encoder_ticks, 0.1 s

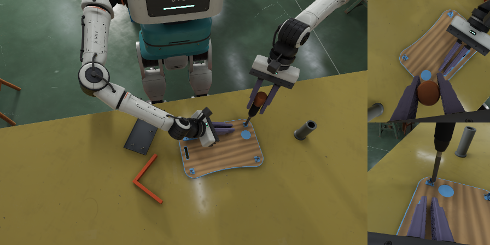R joints 76 12 -107 71 -37 35 -79, 457 153 27, -14 80 -58, 99 17 0, 9. L joints 116 61 -110 119 -85 68 -158, 461 213 189, 29 -20 -93, -58 -82 0, 34. Torso joints 311. Base. Camera 806 -93 871, -43 7 -90, 16 99 0
2916,2190,829,2861,1632,2442,1145,9,3371,2742,798,3406,1078,2818,254,34,311,0,0,2048

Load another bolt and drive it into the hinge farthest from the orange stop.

2916,2188,825,2859,1630,2442,1147,10,3369,2742,798,3406,1077,2817,254,25,311,0,0,2048
